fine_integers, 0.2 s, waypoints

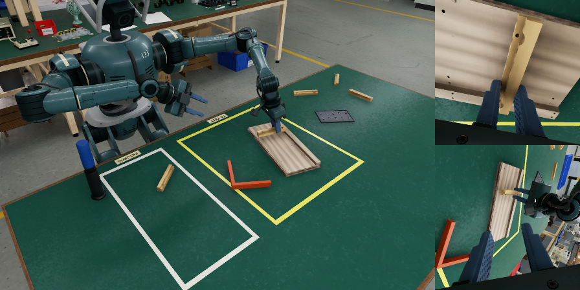R 436 90 978, 20 80 -57, -25 60 76, 36. L 518 391 811, 8 25 -97, -95 30 0, 18. Base. Camera 1220 -461 1535, -63 50 -60, 62 78 -1
43565,8988,97828,-2002,25353,12695,3557,51817,39087,81057,-17249,23554,2265,1790,0,0,0

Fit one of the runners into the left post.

43566,8986,97826,-1940,25364,12792,3557,51817,39087,80657,-17252,23559,2269,0,14,-39,0
